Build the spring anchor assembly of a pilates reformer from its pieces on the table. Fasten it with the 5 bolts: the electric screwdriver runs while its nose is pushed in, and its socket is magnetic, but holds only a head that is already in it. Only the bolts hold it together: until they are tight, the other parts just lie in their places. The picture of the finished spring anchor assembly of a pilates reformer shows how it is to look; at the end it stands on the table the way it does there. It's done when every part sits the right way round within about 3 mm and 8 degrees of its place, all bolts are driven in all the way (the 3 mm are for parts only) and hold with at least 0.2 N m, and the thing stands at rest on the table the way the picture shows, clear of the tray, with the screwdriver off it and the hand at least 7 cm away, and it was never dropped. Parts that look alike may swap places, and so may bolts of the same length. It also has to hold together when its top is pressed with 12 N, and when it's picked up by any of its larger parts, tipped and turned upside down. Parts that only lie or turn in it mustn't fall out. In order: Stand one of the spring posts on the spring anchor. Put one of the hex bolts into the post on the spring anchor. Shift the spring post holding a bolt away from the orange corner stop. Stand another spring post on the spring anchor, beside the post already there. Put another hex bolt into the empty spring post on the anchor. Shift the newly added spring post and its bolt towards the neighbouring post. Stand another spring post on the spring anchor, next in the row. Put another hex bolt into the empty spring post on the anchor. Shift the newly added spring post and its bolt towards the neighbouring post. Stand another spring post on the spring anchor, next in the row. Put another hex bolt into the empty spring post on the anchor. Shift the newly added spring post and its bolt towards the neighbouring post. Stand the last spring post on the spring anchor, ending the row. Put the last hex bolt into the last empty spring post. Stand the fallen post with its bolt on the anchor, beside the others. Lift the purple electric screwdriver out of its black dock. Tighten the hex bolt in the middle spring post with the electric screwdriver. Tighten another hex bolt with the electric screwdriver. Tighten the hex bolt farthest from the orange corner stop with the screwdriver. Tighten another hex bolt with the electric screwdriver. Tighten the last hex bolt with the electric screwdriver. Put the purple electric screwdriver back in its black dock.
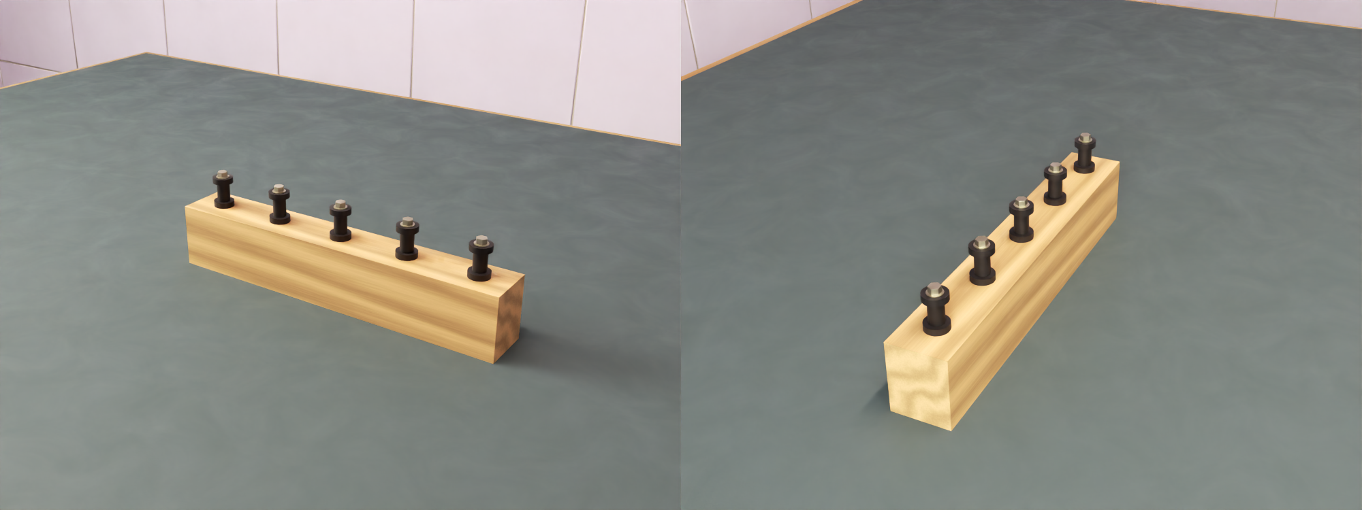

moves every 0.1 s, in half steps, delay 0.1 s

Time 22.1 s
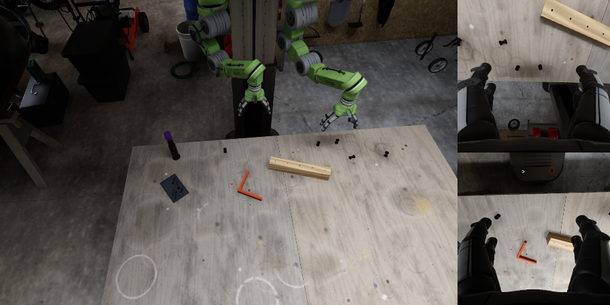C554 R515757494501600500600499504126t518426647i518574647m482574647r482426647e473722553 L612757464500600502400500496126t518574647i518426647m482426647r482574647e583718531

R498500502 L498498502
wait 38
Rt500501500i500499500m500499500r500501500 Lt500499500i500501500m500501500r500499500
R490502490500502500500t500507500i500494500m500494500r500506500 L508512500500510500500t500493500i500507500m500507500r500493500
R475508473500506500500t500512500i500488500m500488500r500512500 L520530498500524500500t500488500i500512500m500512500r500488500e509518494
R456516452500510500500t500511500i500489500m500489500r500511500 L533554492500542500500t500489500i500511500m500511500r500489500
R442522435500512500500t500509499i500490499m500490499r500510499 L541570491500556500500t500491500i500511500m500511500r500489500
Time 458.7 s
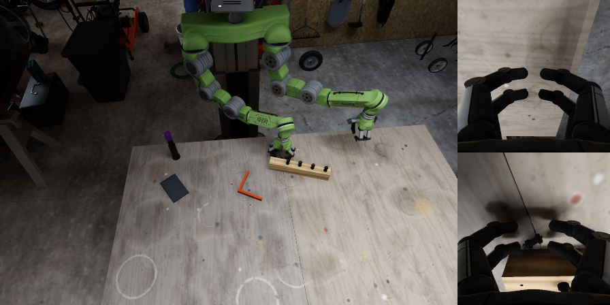C554 R550819465501600499596499473042t518471631i518529631m482529631r482471631e489766512 L647787471502600501495499600016t518516631i518484631m482484631r482516631e589748514

R498518500
R498508500
hold
hold
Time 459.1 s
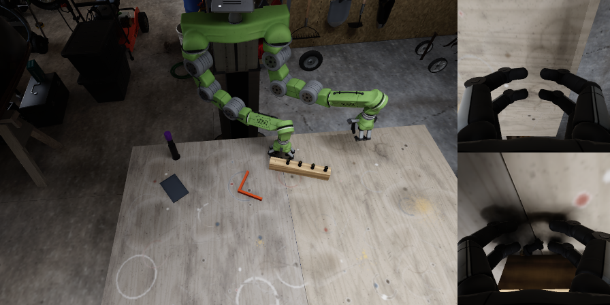C554 R550822464501600499596499473042t518471631i518529631m482529631r482471631e489768512 L647787471502600501495499600016t518516631i518484631m482484631r482516631e589748514

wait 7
Rt500507500i500495500m500495500r500505500
hold
Ri500495500m500495500r500505500
Ri500495500m500495500r500505500
Ri500495500m500495500r500505500
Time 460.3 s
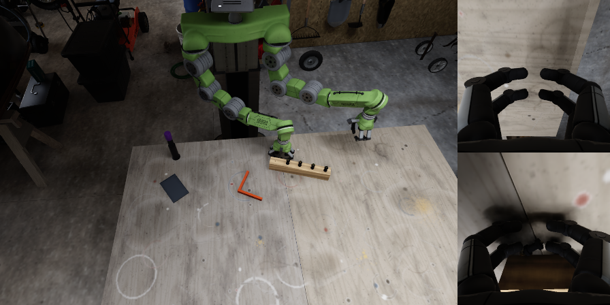C554 R550822464501600499596499472031t518477631i518525631m482525631r482475631e489768512 L647787471502600501495499600016t518516631i518484631m482484631r482516631e589748514

Rt500501500i500495500m500495500r500505500
Rt500502500i500495500m500500499r500500499
Rt500503500i500495500m500501500
Rt500504500i500495500
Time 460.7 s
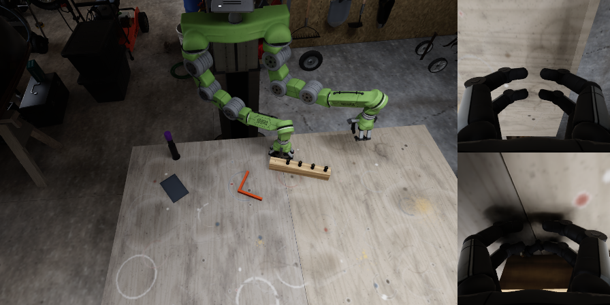C554 R550822464501600499596499472024t518479631i518519631m482522631r482478631e489768512 L647787471502600501495499600016t518516631i518484631m482484631r482516631e589748514

Rt500504500i500495500
Rt500504500i500495500
Ri500495500
Rt500503499i500495499
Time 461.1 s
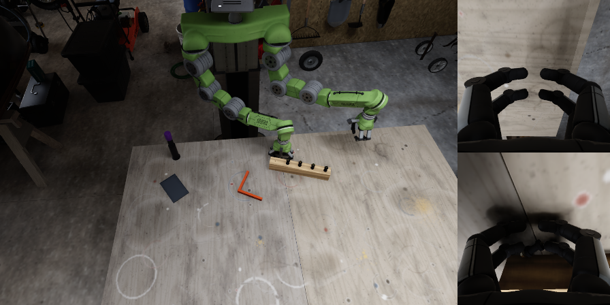C554 R550822464501600499596499472014t518483631i518513631m482523631r482477630e489768512 L647787471502600501495499600016t518516631i518484631m482484631r482516631e589748514

Rt500503499i500495499
Ri500495500
Rt500502500i500495500
Rt500502500
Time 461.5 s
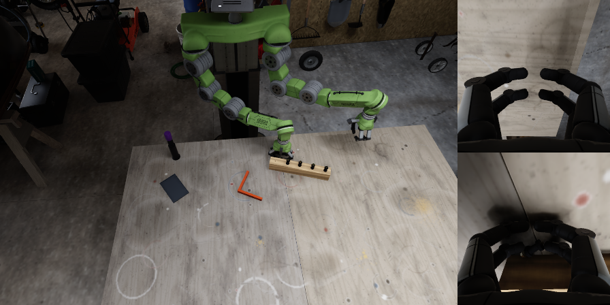C554 R550822464501600499596499472004t518487630i518508630m482523631r482477630e489768512 L647787471502600501495499600016t518516631i518484631m482484631r482516631e589748514

Rt500502500i500498500
Rt500503500
hold
Rt500503500
Rt500503500
Rt500503500
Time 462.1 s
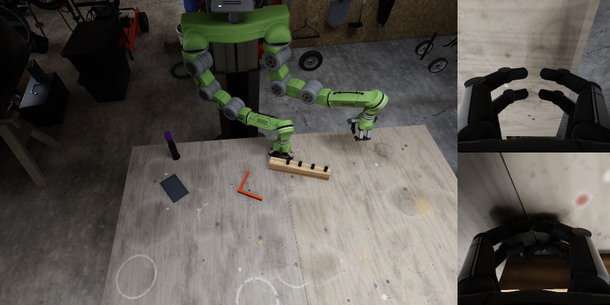C554 R550822464501600499596499472000t518491631i518505631m482523631r482477630e489768512 L647787471502600501495499600016t518516631i518484631m482484631r482516631e589748514

Rt500503500
hold
Rt500503499
Rt500500498i500497498m500497498r500502499
Rt500500498i500496497m500496498r500503499
hold
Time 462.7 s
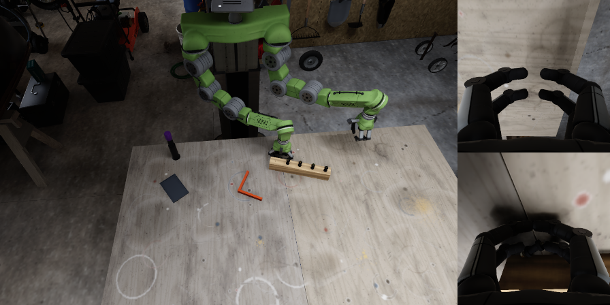C554 R550822464501600499596499472000t518492631i518506631m482522630r482478630e489768512 L647787471502600501495499600016t518516631i518484631m482484631r482516631e589748514

Ri500496498
hold
Rm500499500
hold
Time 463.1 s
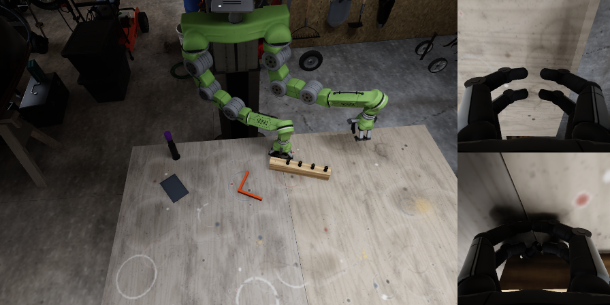C554 R550822464501600499596499472000t518491630i518504630m482520629r482480629e489768512 L647787471502600501495499600016t518516631i518484631m482484631r482516631e589748514

hold
hold
hold
hold
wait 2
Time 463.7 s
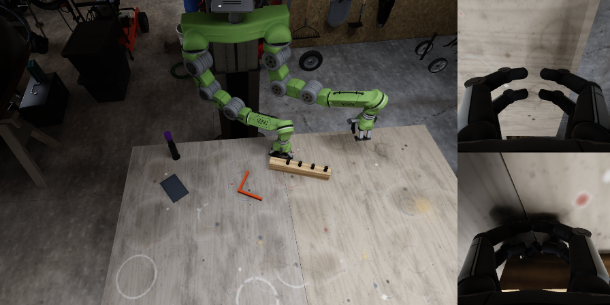C554 R550822464501600499596499472000t518491630i518504630m482519629r482480629e489768512 L647787471502600501495499600016t518516631i518484631m482484631r482516631e589748514

hold
hold
hold
hold
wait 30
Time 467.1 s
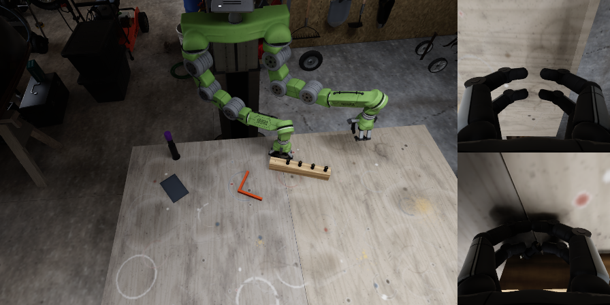C554 R550822464501600499596499472000t518491630i518504630m482519629r482480629e489768512 L647787471502600501495499600016t518516631i518484631m482484631r482516631e589748514

hold
hold
hold
hold
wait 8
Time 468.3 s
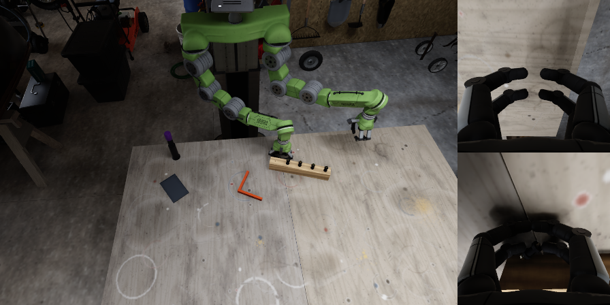C554 R550822464501600499596499472000t518491630i518504630m482519629r482480629e489768512 L647787471502600501495499600016t518516631i518484631m482484631r482516631e589748514

hold
hold
hold
hold
hold
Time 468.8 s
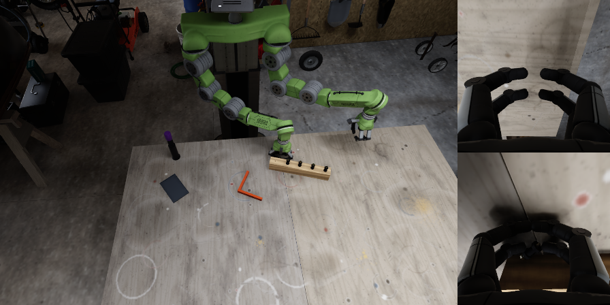C554 R550822464501600499596499472000t518491630i518504630m482519629r482480629e489768512 L647787471502600501495499600016t518516631i518484631m482484631r482516631e589748514

hold
hold
hold
hold
hold
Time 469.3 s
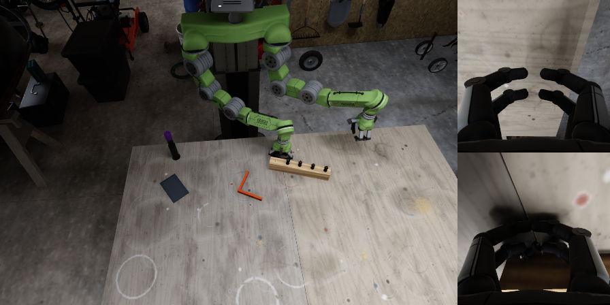C554 R550822464501600499596499472000t518491630i518504630m482519629r482480629e489768512 L647787471502600501495499600016t518516631i518484631m482484631r482516631e589748514

hold
hold
hold
hold
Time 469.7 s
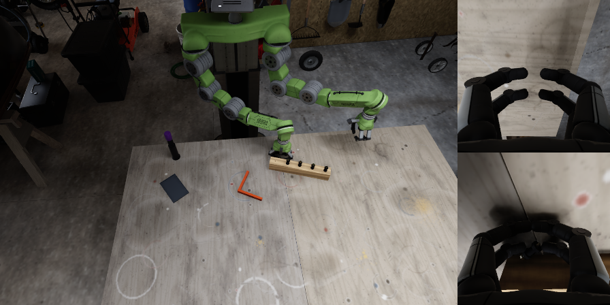C554 R550822464501600499596499472000t518491630i518504630m482519629r482480629e489768512 L647787471502600501495499600016t518516631i518484631m482484631r482516631e589748514

hold
hold
hold
hold
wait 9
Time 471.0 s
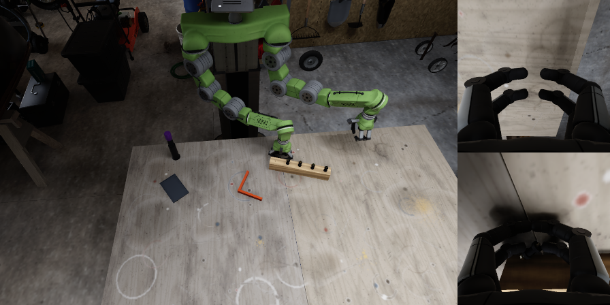C554 R550822464501600499596499472000t518491630i518504630m482519629r482480629e489768512 L647787471502600501495499600016t518516631i518484631m482484631r482516631e589748514

hold
hold
hold
hold
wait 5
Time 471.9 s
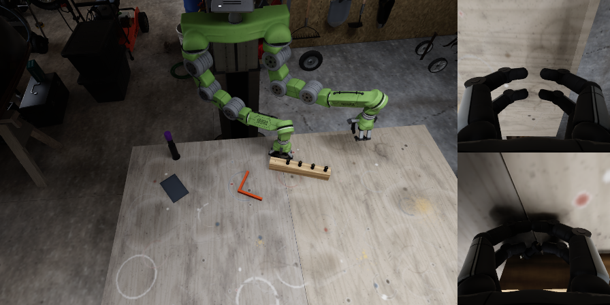C554 R550822464501600499596499472000t518491630i518504630m482519629r482480629e489768512 L647787471502600501495499600016t518516631i518484631m482484631r482516631e589748514

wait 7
R497498503
R499498513
R501496522
R492496528
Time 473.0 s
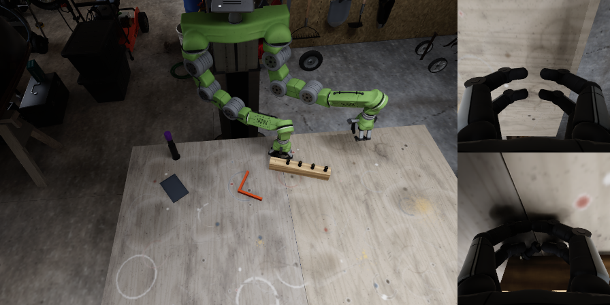C554 R550822466501600499596499472000t518491630i518504630m482519629r482480629e489768513 L647787471502600501495499600016t518516631i518484631m482484631r482516631e589748514

R477496532
R462500531
R457498528
R457498526
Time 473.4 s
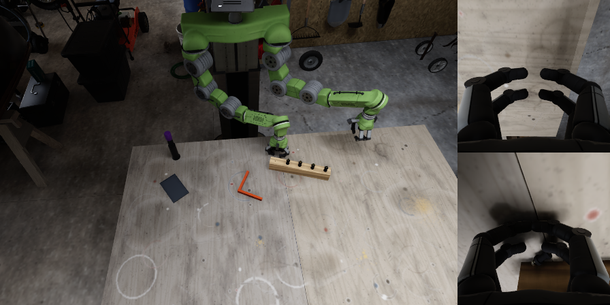C554 R545822472502600499596498473000t518491630i518504630m482519629r482480629e484771517 L647787471502600501495499600016t518516631i518484631m482484631r482516631e589748514

R456498524
R456500524t500502499
R454500525
R455500527
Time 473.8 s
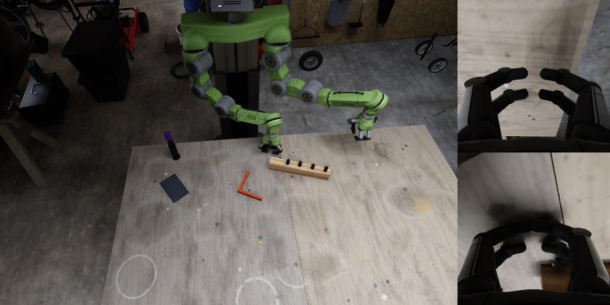C554 R536821477502600499596498472000t518491630i518504630m482519629r482480629e476774523 L647787471501600501495499600016t518516631i518484631m482484631r482516631e589748514

R454498525
R458498522
R464498521
R473500516e482510512
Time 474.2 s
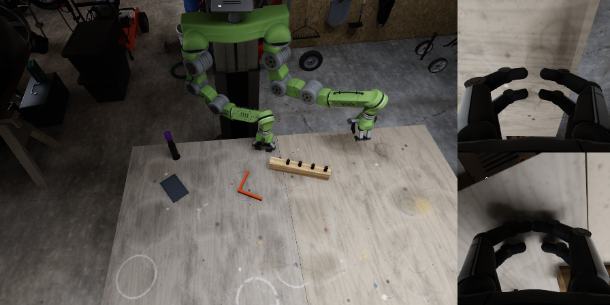C554 R528821481502600499596498473000t518491630i518504630m482519629r482480629e469775528 L646787471502600501495499600016t518516631i518484631m482484631r482516631e589748514

R482502510
hold
R497498503i500498499
Rt500497500i500504500m500502500r500498500
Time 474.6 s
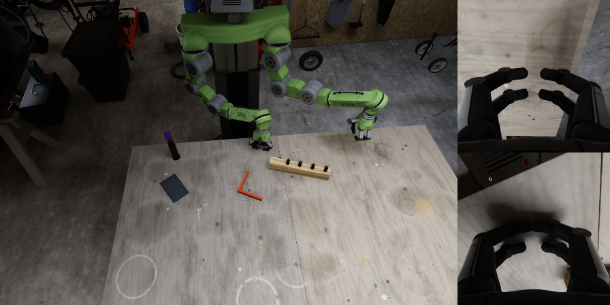C554 R525821483501600499596498472000t518491630i518504630m482519629r482480629e465777530 L647787471502600501495499600016t518516631i518484631m482484631r482516631e589749514

R498500502t500488501i500515501m500506501r500495501
Rt500482501i500522500m500508501r500493501
Rt500484501i500520500m500507501r500494501
Ri500512500
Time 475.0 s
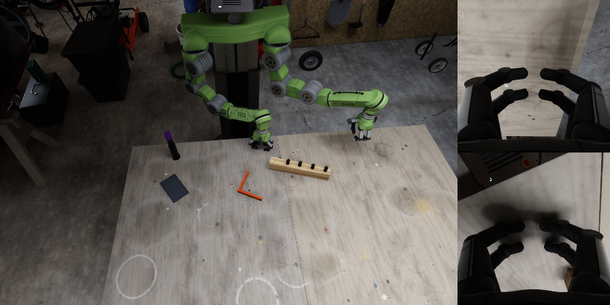C554 R525822483501600499596499472026t518477631i518520631m482525630r482475630e466777530 L646787471502600501495499600016t518516631i518484631m482484631r482516631e589749514

hold
hold
Rt500500499
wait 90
R498496502t500498500i500502500m500502500r500497500
R498480502
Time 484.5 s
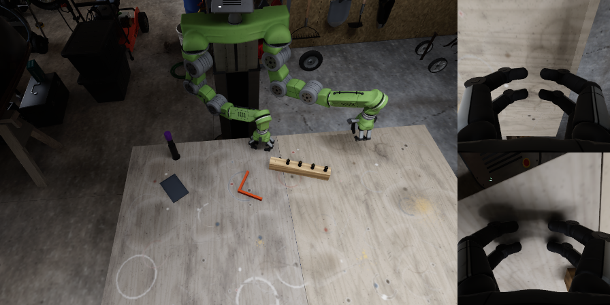C554 R525822483501600499596499472040t518472631i518528631m482528631r482473630e466777530 L646787471502600501495499600016t518516631i518484631m482484631r482516631e589749514

R500460502i500502500r500498500
R514448489
R531446473
R548460456
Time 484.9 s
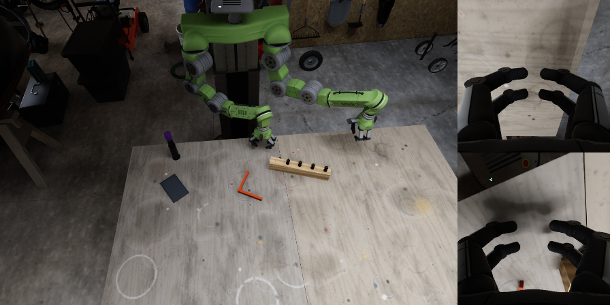C554 R527814482501600499596498473044t518470631i518530631m482529631r482470630e467773529 L646787471502600501495499600016t518516631i518484631m482484631r482516631e589749514

R558480448
R561494445
R560498447
R550498458
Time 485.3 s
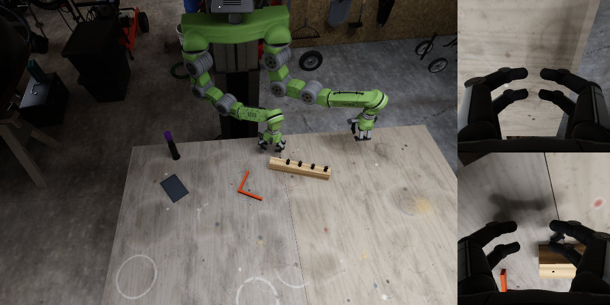C554 R539810471500600500596500472044t518470631i518530631m482530631r482470630e479767519 L647787471502600501495499600016t518516631i518484631m482484631r482516631e589749514

R538498467
R520498481
R507498494
hold
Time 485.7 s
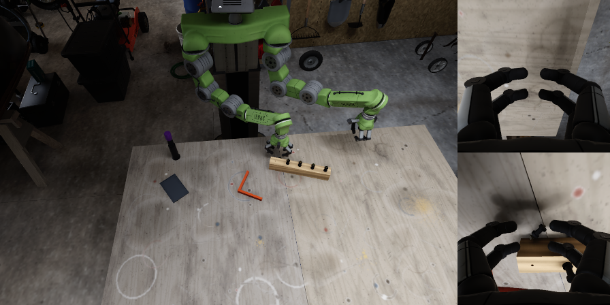C554 R546810465501600500596499472044t518470631i518530631m482530631r482470630e487763513 L647787471502600501495499600016t518516631i518484631m482484631r482516631e589749514

hold
hold
hold
hold
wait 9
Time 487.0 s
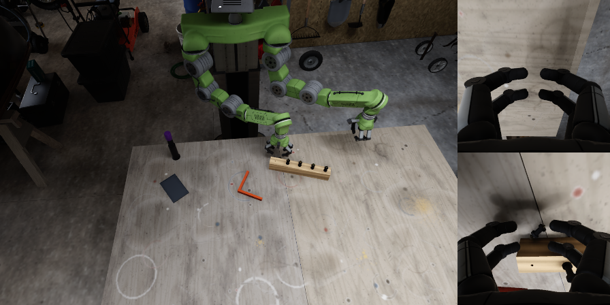C554 R546810465501600499596499472044t518470631i518530631m482530631r482470630e487764513 L647787471502600501495499600016t518516631i518484631m482484631r482516631e589749514

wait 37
R498510500500498500500
R499528496500494500500
R498542492500494500500
R498544490
R499540494
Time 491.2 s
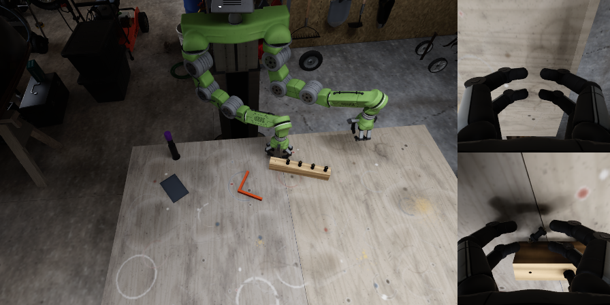C554 R546815464501600499597499475044t518470631i518530631m482530631r482470630e487766512 L647787471502600501495499600016t518516631i518484631m482484631r482516631e589749514

R499530496
R498516498
hold
hold
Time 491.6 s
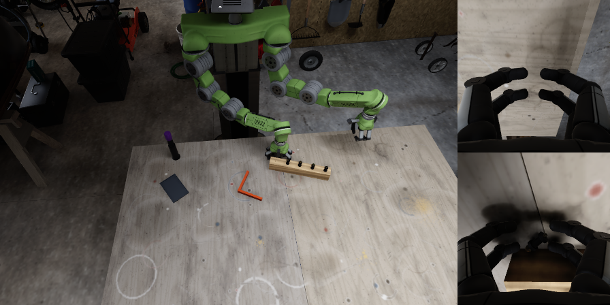C554 R546822462501600499597499476044t518470631i518530631m482530631r482470630e487769512 L647787471502600501495499600016t518516631i518484631m482484631r482516631e589749514

hold
R498498500500498500500
hold
hold
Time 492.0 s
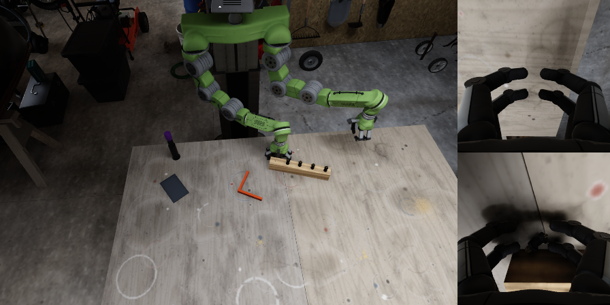C554 R546822462501600499597499476044t518470631i518530631m482530631r482470630e487769512 L647787471502600501495499600016t518516631i518484631m482484631r482516631e589749514

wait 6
R497500503
R489500505
R483500506
R481500508
R484498512
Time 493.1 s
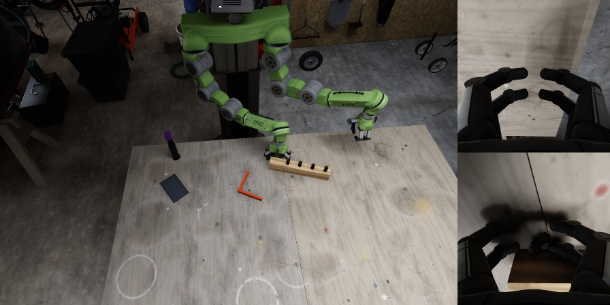C554 R544822463501600499597499476044t518470631i518530631m482530631r482470630e485770513 L647787471502600501495499600016t518516631i518484631m482484631r482516631e589749514

R485500516
R486498520
R486498520
R488498519
